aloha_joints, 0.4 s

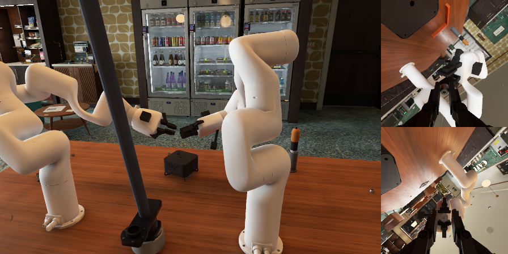R joints 42 11 -34 130 72 96 -99, 372 -39 225, -44 87 -22, -71 -19 68, 26. L joints 98 -52 -71 155 62 20 10, 366 29 236, 0 -96 -28, 71 -19 68, 17. Camera -569 -264 582, 92 20 -33, 21 -98 -2
[1.709, -0.904, -1.235, 2.708, 1.090, 0.352, 0.172, 0.19, 0.742, 0.196, -0.593, 2.271, 1.261, 1.678, -1.731, 0.29]

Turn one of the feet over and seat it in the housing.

[1.555, -0.705, -1.095, 2.691, 0.948, 0.453, 0.391, 0.08, 0.661, 0.170, -0.658, 2.270, 1.086, 1.693, -1.746, 0.29]
